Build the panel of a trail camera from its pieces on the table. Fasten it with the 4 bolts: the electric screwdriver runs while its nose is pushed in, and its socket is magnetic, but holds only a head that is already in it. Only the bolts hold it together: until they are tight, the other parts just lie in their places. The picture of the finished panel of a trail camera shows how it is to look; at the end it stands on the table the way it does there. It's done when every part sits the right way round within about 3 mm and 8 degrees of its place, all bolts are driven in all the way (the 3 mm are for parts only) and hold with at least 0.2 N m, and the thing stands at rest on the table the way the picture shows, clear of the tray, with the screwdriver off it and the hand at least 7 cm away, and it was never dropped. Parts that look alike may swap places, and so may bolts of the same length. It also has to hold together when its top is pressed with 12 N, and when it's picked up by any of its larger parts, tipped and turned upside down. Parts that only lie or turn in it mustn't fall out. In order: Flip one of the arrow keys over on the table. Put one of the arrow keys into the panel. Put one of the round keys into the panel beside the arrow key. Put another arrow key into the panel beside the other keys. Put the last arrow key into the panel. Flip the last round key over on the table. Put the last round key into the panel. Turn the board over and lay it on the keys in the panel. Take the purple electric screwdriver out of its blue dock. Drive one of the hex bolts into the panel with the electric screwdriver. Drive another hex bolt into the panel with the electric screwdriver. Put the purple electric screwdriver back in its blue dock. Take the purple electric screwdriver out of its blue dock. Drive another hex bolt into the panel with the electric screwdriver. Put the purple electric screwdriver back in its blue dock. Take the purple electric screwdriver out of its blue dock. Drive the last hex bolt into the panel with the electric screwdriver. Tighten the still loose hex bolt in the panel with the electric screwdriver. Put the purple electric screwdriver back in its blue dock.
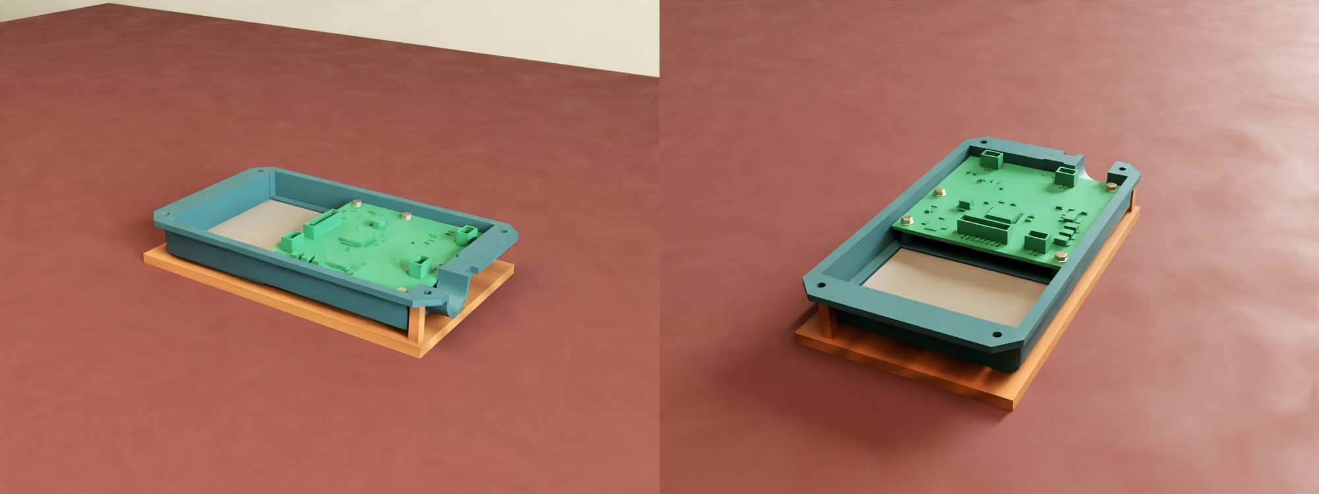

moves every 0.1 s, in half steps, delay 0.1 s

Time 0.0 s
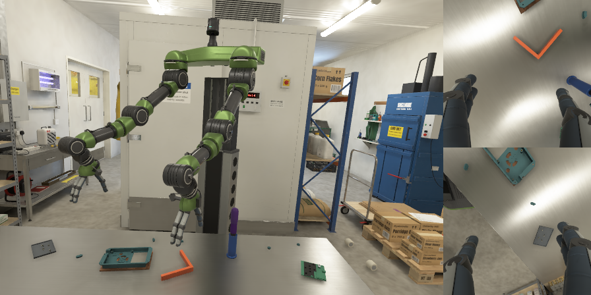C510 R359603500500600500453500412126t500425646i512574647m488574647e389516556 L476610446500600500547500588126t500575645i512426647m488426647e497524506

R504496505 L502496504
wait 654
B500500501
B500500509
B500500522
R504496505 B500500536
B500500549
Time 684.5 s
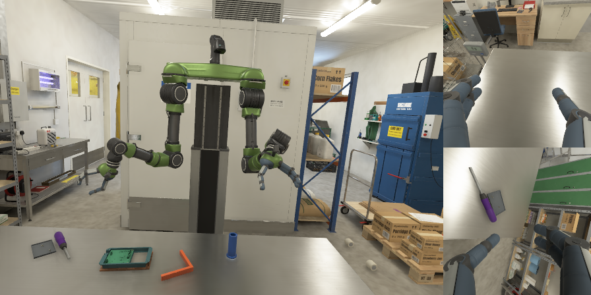C510 R344602518430561463453422460058t500461646i512537646m488537647e430579594 L556566460519560422402514487118t500568645i512433646m488433647e545576577

R487544578553442500500t500497500i500502500m500502500
R495548584554442495500t500491500i500510500m500510500
R500550587553444490500t500495500i500502500m500502500
R506550592555444484500t500491500i500510500m500510500
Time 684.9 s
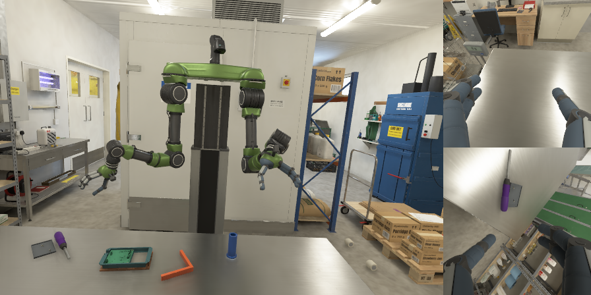C510 R341609530442571460473437427072t500454646i512543647m488543647e432579596 L556566460519560422402514487118t500568645i512433646m488433647e545576577

R508548596554446478500i500503500m500503500
R513546602554446475500t500492500i500510500m500510500
R517540608553448470500t500493500i500505500m500505500
R522536611551450466500t500492500i500511500m500511500
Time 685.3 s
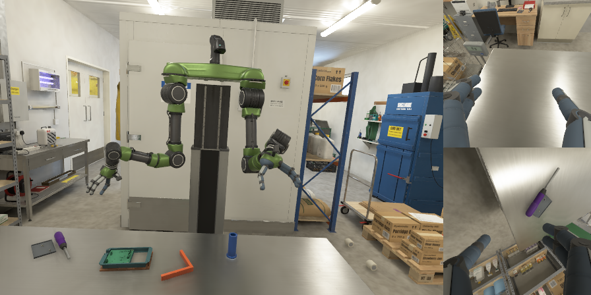C510 R343618546461587469495464407088t500445646i512551647m488551647e433579596 L556566460519560422402514487118t500568645i512433646m488433647e545576577

R525532611549452462500t500492500
R525524601543458462500t500492500i500510500m500510500
R524518588537464468500t500491500i500508500m500508500
R520512567528474473500t500492500i500510500m500510500
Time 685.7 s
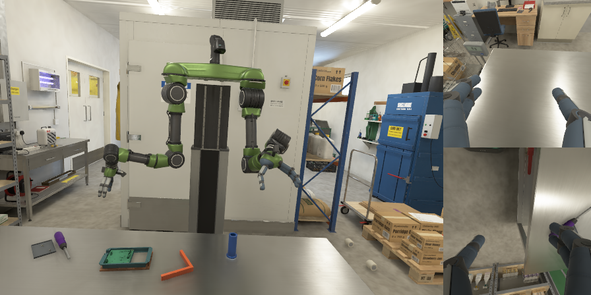C510 R347624564486598487518490402110t500435646i512562647m488562647e432579595 L556566460519560422402514487118t500568645i512433646m488433647e545576577

R516508549519482482500t500492500i500509500m500509500
R510504530511490488500
R506502515506496495500
hold
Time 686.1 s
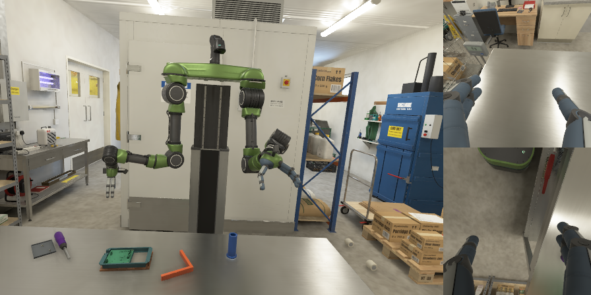C510 R350626573499600499529499404126t500425646i512574647m488574647e432579595 L556566460519560422402514487118t500568645i512433646m488433647e545576577

R500500503
hold
hold
hold
hold
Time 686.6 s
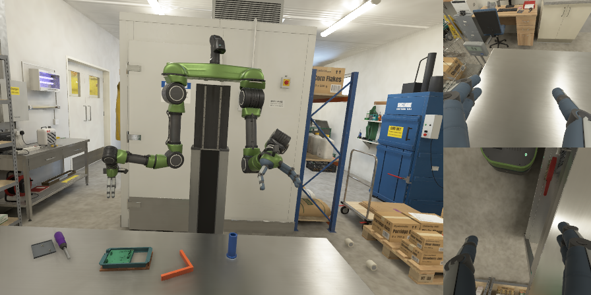C510 R350626574500600500529500404126t500424646i512574647m488574647e432579595 L556566460519560422402514487118t500568645i512433646m488433647e545576577

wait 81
R501500498500496500500t500501500i500499500m500499500
R503502492500492500500
R509506482500482500500t500503501i500498501m500498501
R514508468500472500500t500510503i500492502m500492502
R518512449500458500500t500519505i500485504m500485504
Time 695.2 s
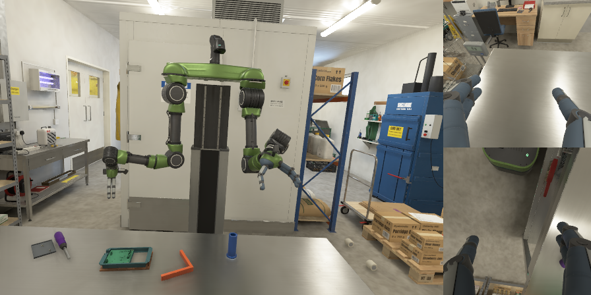C510 R351627572500600501535500406126t500427646i512573647m488573648e432579595 L556566460519560422402514487118t500568645i512433646m488433647e545576577

R520516433500444500500t500530505i500477505m500477505
R524518421501434498500i500483503m500483503
R529520414501428498500t500523500i500482501m500482501
R529520412500426500500t500508498i500493499m500493499
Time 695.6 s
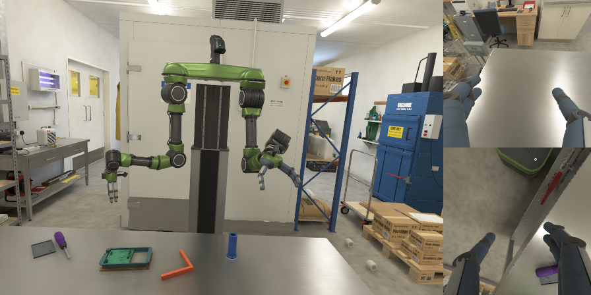C510 R354629561500600502562501422078t500456652i512551652m488551652e434579597 L556566460519560422402514487118t500568645i512433646m488433647e545576577

R528522409500424500500t500511496i500490498m500490498
R529522407500424500500t500482495i500501495m500501495
R529522407500422500500t500484495i500508495m500508495
R531522408500424500500t500487497i500508497m500508497
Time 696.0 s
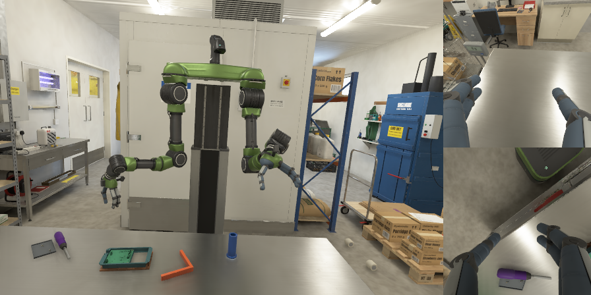C510 R359633546500600503589502454068t500457648i512542649m488542649e434578598 L556566460519560422402514487118t500568645i512433646m488433647e545576577

R531522408500424500500t500489498i500513498m500513498
R531522408500424500500t500495500i500506500m500506500
R531522408500422500500t500497500i500504500m500504500
R530520410500422500500t500505500i500495500m500496500
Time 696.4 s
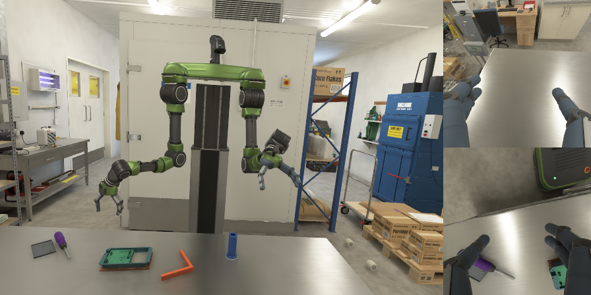C510 R364637531498600504600502496093t500445646i512554647m488554647e433579598 L556566460519560422402514487118t500568645i512433646m488433647e545576577

R530520410500424497500t500516500i500487500m500487500
R527520410500424497500t500524498i500481499m500481499
R527520410498426499500t500532494i500475497m500475497
R524520418500432500500t500494500i500504500m500503500
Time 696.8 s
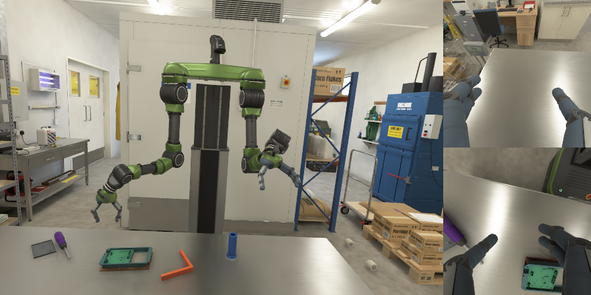C510 R369641516498600504592500539059t500463645i512539646m488540646e430579595 L556566460519560422402514487118t500568645i512433646m488433647e545576577

R521516428500442500500
R515512446498456499500t500485502i500510501m500509501
R510508463498468499500t500492500i500505500m500506500
R507506480498480499500t500497500m500503500
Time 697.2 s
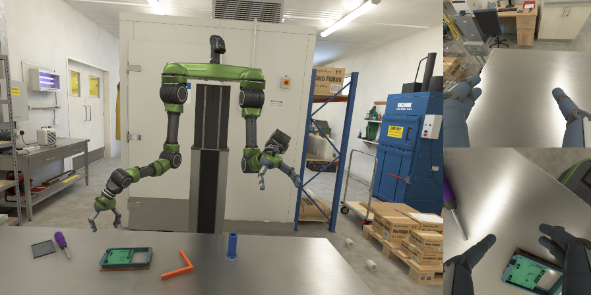C510 R372643504496600504576500566070t500456645i512544647m488543647e428579590 L556566460519560422402514487118t500568645i512433646m488433647e545576577

R504502491
hold
hold
hold
hold
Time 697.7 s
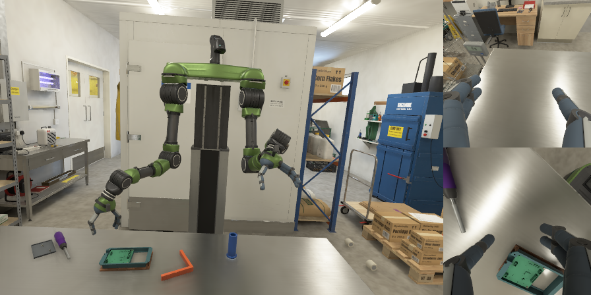C510 R373644502497600503571500570075t500453646i512545647m488546647e427579589 L556566460519560422402514487118t500568645i512433646m488433647e545576577

hold
B500495500
B500485500
B500471500
B500459499
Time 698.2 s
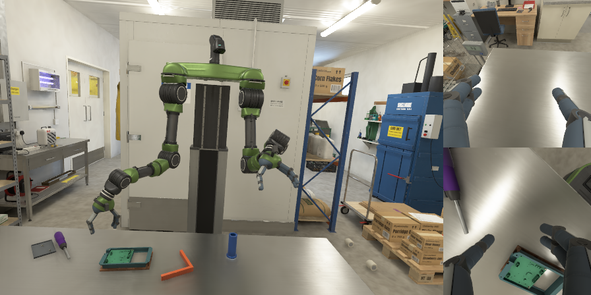C510 R370643502496600503571501570075t500453646i512545647m488546647e425579589 L554567460518560422402513487118t500568645i512433646m488433647e543576577

B501449499
B501443499
R497500500 B501441499
B500443499
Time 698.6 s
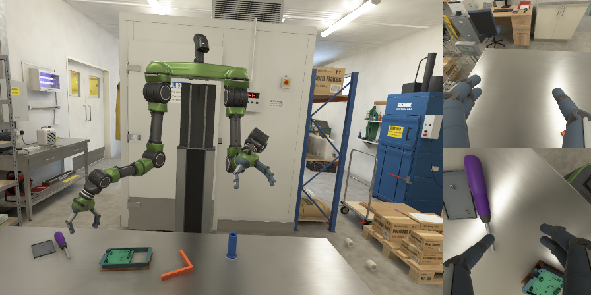C510 R346644501497600503571500570075t500453646i512545647m488546647e404579588 L529566459519560422402514487118t500568645i512433646m488433647e522576575

B500448500
B500456500
B501467500
B500480499
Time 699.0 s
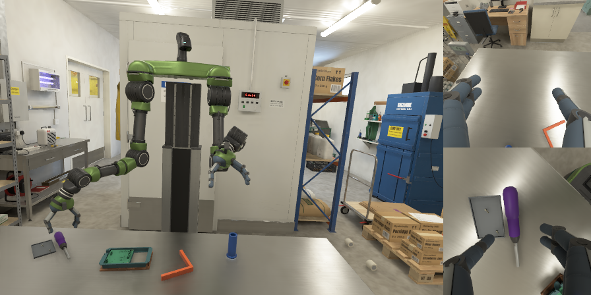C510 R325644500497600503571500570075t500453646i512545647m488546647e382579587 L507566458519560422402514487118t500568645i512433646m488433647e500576575

hold
hold
hold
hold
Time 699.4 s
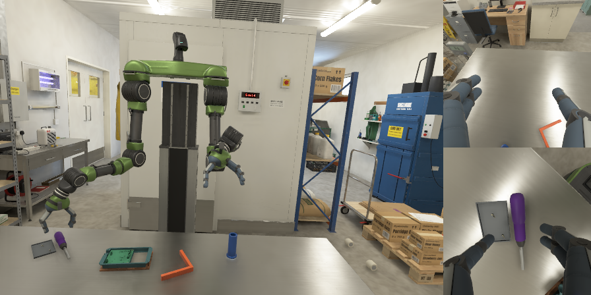C510 R323644501496600503571500570075t500453646i512545647m488546647e377579587 L506566458518560422402514487118t500568645i512433646m488433647e495576574

hold
hold
hold
hold
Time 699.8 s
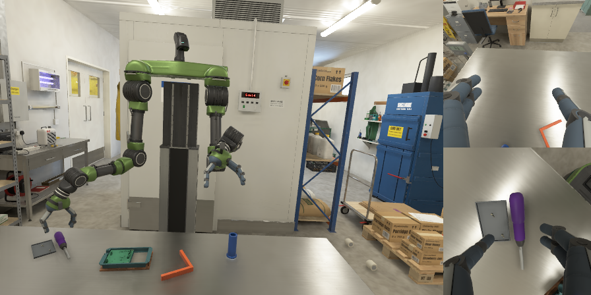C510 R322644500497600503572500570075t500453646i512545647m488546647e377579587 L505566458519560422402514487118t500568645i512433646m488433647e495576574

hold
hold
hold
hold
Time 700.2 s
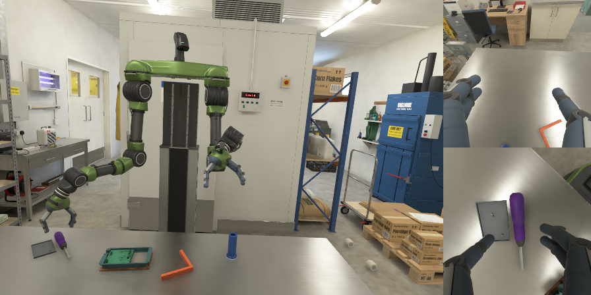C510 R322644500497600503572500570075t500453646i512545647m488546647e377579587 L505566458518560422402514487118t500568645i512433646m488433647e495576574

hold
hold
hold
hold
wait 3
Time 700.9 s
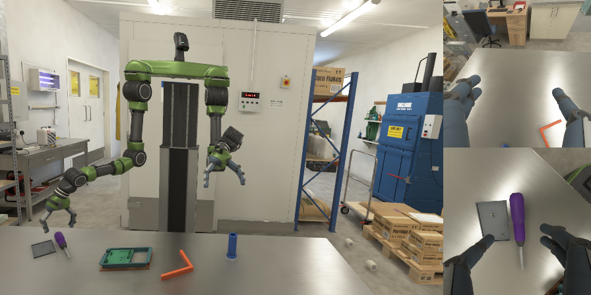C510 R322644500497600503572500570075t500453646i512545647m488546647e377579587 L505566458519560422402514487118t500568645i512433646m488433647e495576574

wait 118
R502502501t500502500i500498500m500498500
R502508501t500507500i500495500m500495500
R504522501t500515498i500488499m500489499
R506536499t500526495i500479497m500480497
R507546500t500527493i500478496m500478496
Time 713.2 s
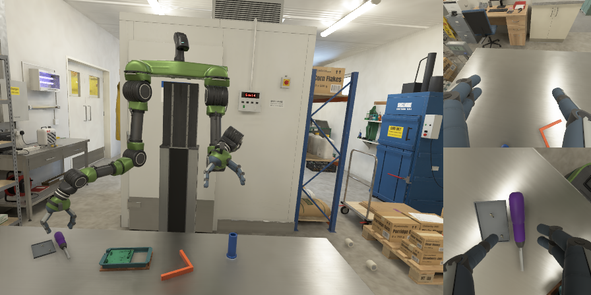C510 R322646500497600503572500570057t500464645i512538646m488538646e376579587 L505566458519560422402514487118t500568645i512433646m488433647e495576574

R507552500t500495502i500502501m500501501
R507550500t500488504i500507502m500506502
R507546500
R506538502t500498501i500500501m500500501
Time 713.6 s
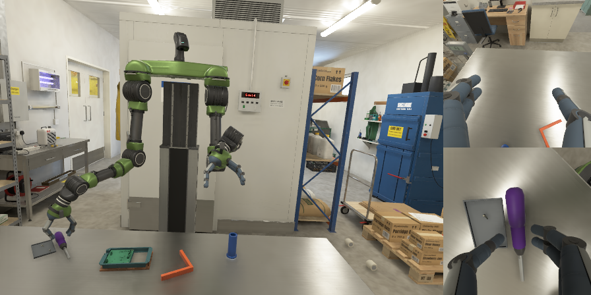C510 R323654500497600504572500570047t500468645i512532646m488532646e376578586 L505566458519560422402514487118t500568645i512433646m488433647e495576574

R503534502
R500526503t500503500m500498500
R500520503t500510498i500493499m500493499
R499512502t500501500i500499500m500499500
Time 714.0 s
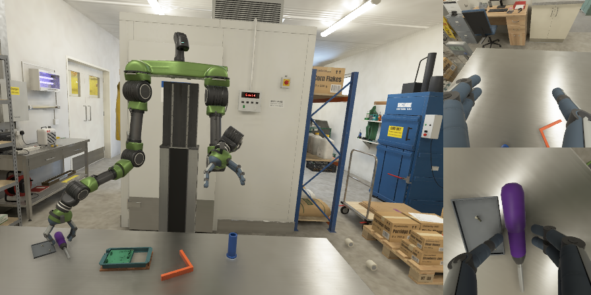C510 R324660500497600503572500570045t500469645i512531647m488531647e375578585 L505566458519560422402514487118t500568645i512433646m488433647e495576574

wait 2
Rm500501500
Rt500499500
hold
Rt500501500i500499500m500499500
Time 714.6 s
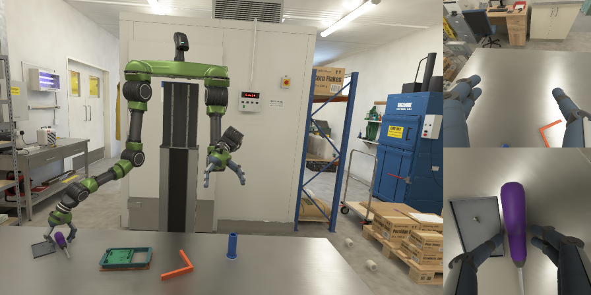C510 R324661500497600503572500570043t500469645i512530647m488530647e375578584 L505566458519560422402514487118t500568645i512433646m488433647e495576574

Rt500505500i500495500m500495500
hold
Rt500505500i500495500m500495500
Rt500500499i500495500m500495500
Rt500499500i500495500m500495500
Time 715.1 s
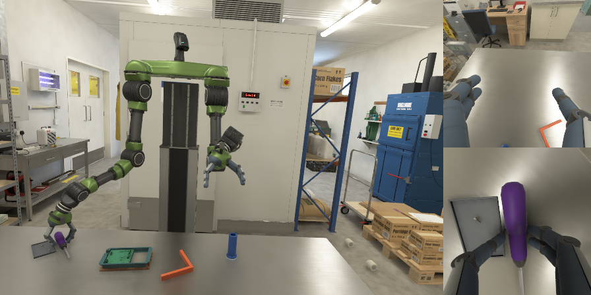C510 R324661500497600503572500570035t500472646i512524647m488525647e375578584 L505566458519560422402514487118t500568645i512433646m488433647e495576574

Ri500495500m500495500
Ri500495500m500495500
Ri500495500m500495500
Ri500495500m500495500
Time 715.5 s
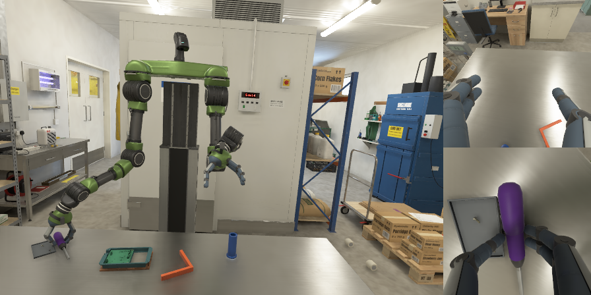C510 R324661500497600503572500570031t500471646i512519647m488519647e375578584 L505566458519560422402514487118t500568645i512433646m488433647e495576574

Rt500501500i500500499m500495500
Rt500506499i500496499m500497499
Rt500516495i500489496m500490496
Rt500527490i500481493m500482492
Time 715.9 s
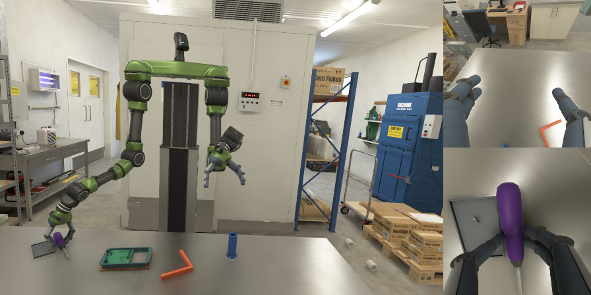C510 R324661500497600503572500570028t500472646i512517646m488516647e375578584 L505566458519560422402514487118t500568645i512433646m488433647e495576574

Rt500531486i500477490m500477489
Rt500528487i500477489
Rt500528488i500475488m500475488
hold
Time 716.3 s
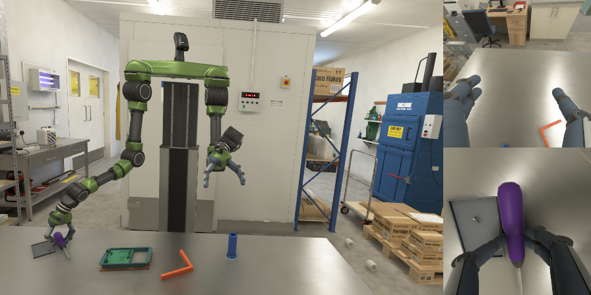C510 R324661500497600503572500570023t500477644i512516646m488516646e375578584 L505566458519560422402514487118t500568645i512433646m488433647e495576574

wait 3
Rt500527489
R500492503
R499484502
R499472502
R499462502
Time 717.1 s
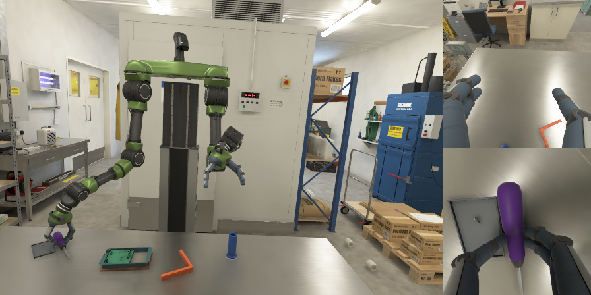C510 R324660500497600503572500570023t500476644i512516646m488516646e375578585 L505566458519560422402514487118t500568645i512433646m488433647e495576574

R500448500
R500440500
R500440500
R502448501
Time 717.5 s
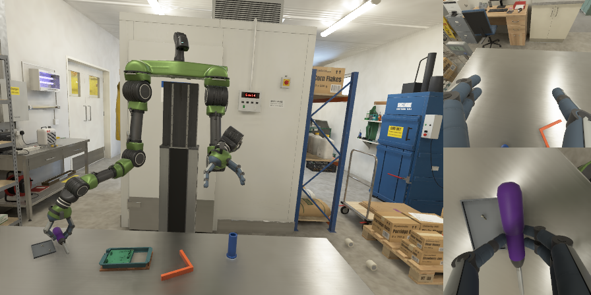C510 R323654500496600503572500570023t500476644i512516646m488516646e376578586 L505566458519560422402514487118t500568645i512433646m488433647e495576574

R500460503
R500472503
hold
Rm500474487
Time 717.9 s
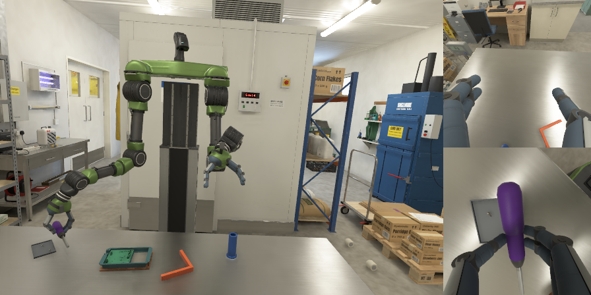C510 R323647500497600503571500570023t500476644i512516646m488516646e377579587 L505566458519560422402514487118t500568645i512433646m488433647e495576574

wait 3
Ri500474488
hold
Rt500527489
Ri500475488
hold
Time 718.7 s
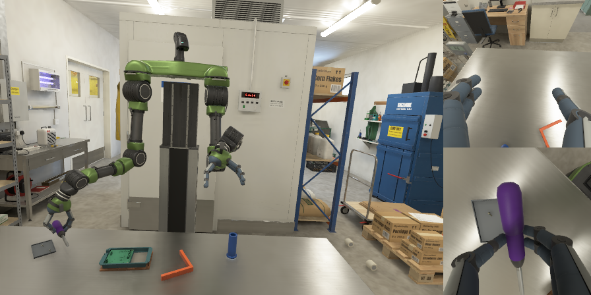C510 R323646500497600503572500570023t500476644i512516646m488516646e377579587 L505566458519560422402514487118t500568645i512433646m488433647e495576574

hold
hold
hold
hold
hold
hold
hold
hold
hold
hold
hold
hold
Rt500526490
hold
hold
Rt500527489
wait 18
Rt500527490
hold
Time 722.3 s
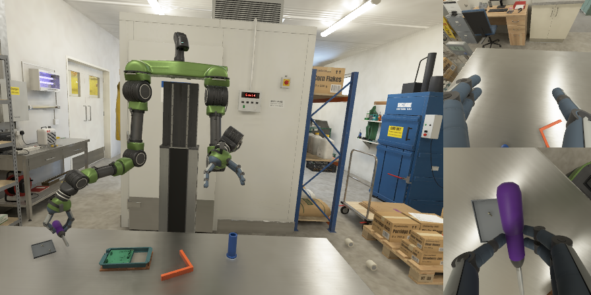C510 R323646500497600503572500570023t500476644i512516646m488516646e377579587 L505566458519560422402514487118t500568645i512433646m488433647e495576574

hold
Rt500527489
Rm500474487
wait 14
Ri500475487
hold
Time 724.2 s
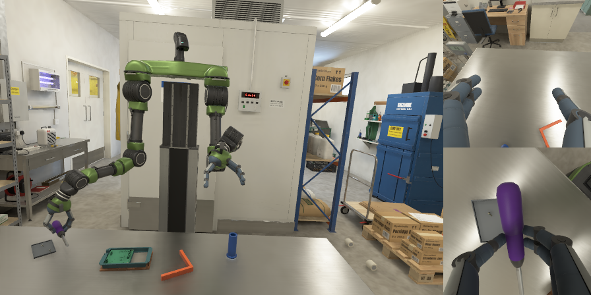C510 R323646500497600503572500570023t500475645i512515646m488515646e377579587 L505566458519560422402514487118t500568645i512433646m488433647e495576574

hold
Ri500475488
R508496499498500499500
R516496495496502495500
R536496489493504490500
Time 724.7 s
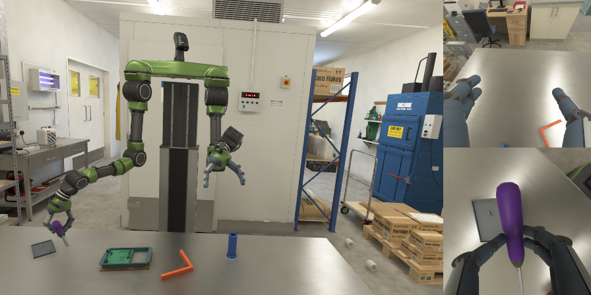C510 R324646500497600503572500570023t500475645i512515646m488515646e377579587 L505566458519560422402514487118t500568645i512433646m488433647e495576574

R555496484488506483500
R578496476484508475500
R598494469481510468500
R612492464479510464500
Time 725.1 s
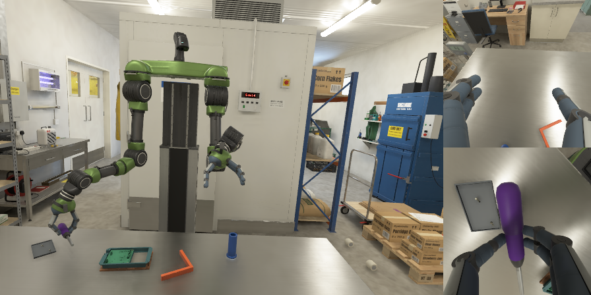C510 R333646497507600496574497567023t500475645i512515646m488515646e378579588 L505566458519560422402514487118t500568645i512433646m488433647e495576574

R619490464479510462500
R621486465480510460500
R621480468482512457500
R623476472485512456500
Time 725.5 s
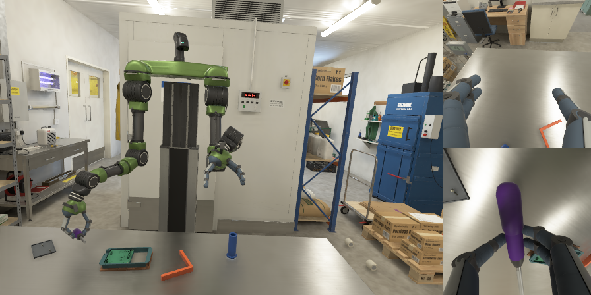C510 R353645490527595485576489564023t500475645i512515646m488515646e379579591 L505566458519560422402514487118t500568645i512433646m488433647e495576574

R624474475486512455500
R625472476489510454500
R624468478489510454500
R623464482492510454500
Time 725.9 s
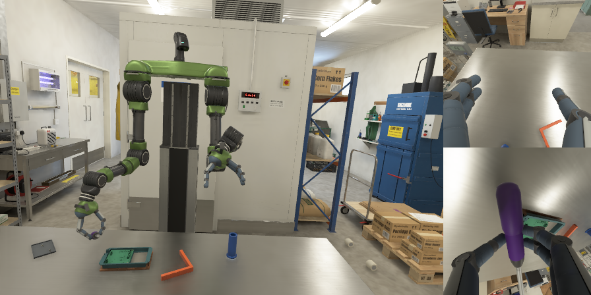C510 R374641486548584476576474560023t500475645i512515646m488515646e379579593 L505566458519560422402514487118t500568645i512433646m488433647e495576574

R624460488495510454500
R623456492497510450500
R622454494500510450500
R621450495501510448500
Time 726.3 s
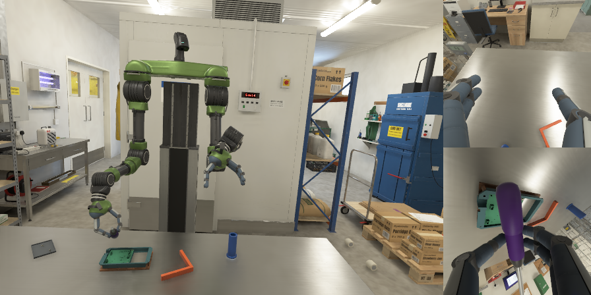C510 R395635483566569470570457557023t500475645i512515646m488515646e379579595 L505566458519560422402514487118t500568645i512433646m488433647e495576574

R622450497503508450500m500474486
R621448498506508449500i500476488
R619446501511508448500
R616442505514508448500m500475487
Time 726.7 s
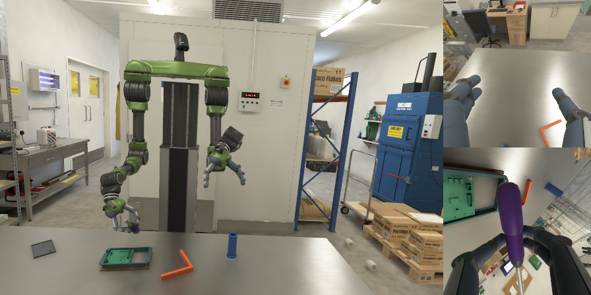C510 R415627483581549468558437552023t500475645i512515646m488515646e379579596 L505566458519560422402514487118t500568645i512433646m488433647e495576574

R614440508518508446500
R613436509521508446500
R614436511524508445500
R615436513528506443500
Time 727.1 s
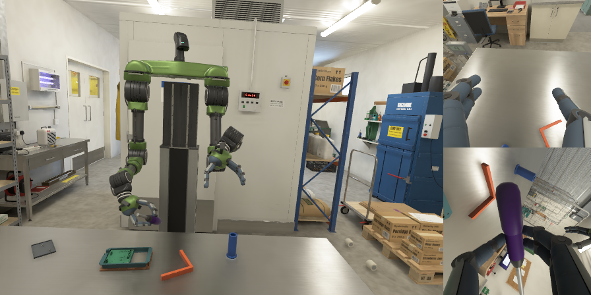C510 R434617484591526468539418542023t500475645i512514646m488515646e379579595 L505566458519560422402514487118t500568645i512433646m488433647e495576574

R614438518532506444500
R613438519538506443500
R610438520543506442500
R608438519548504443500
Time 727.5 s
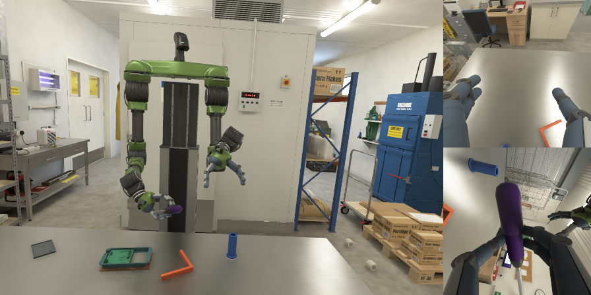C510 R453607486594504466512404524023t500475645i512514646m488514646e379579593 L505566458519560422402514487118t500568645i512433646m488433647e495576574

R604438518552504444500
R602440517557502448500
R599444514560500450500
R596450515563500452500
